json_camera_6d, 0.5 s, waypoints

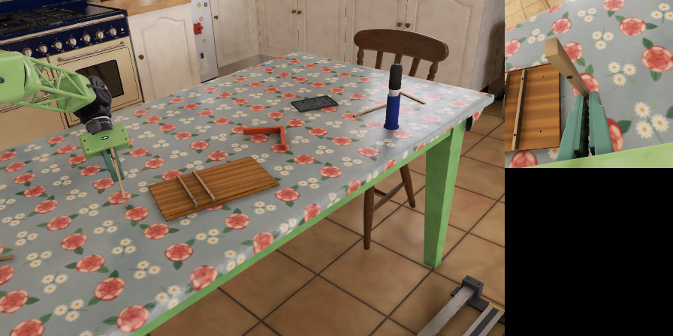R -327 35 1106, 40 90 -19, -87 30 -39, 4. Base. Camera 633, -7 -86 -50
{"arm": {"position": [-0.327, 0.035, 1.106], "rotation": [0.290, -0.321, -0.902, -0.871, 0.302, -0.388], "gripper": 0.004}, "base": [0.000, 0.000, 0.000]}

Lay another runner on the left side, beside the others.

{"arm": {"position": [-0.321, 0.009, 1.094], "rotation": [0.330, -0.201, -0.922, -0.875, 0.300, -0.379], "gripper": 0.000}, "base": [-0.001, 0.000, 0.000]}
